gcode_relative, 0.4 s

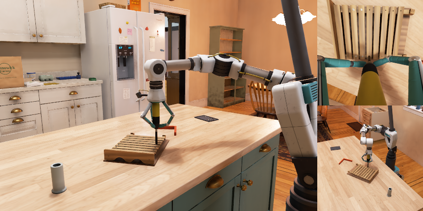R 590 242 103, 2 -2 -100, 1 -100 2, 20, tips 0 -17 166, 15 7 166, -14 7 165. Base. Camera -166 1018 446, 68 -71 -20, -72 -69 -1

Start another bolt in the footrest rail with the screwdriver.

G91 G1 X-0.1 Y-0.3 Z-2.7 A0.0 B0.0 C0.0 S5.2
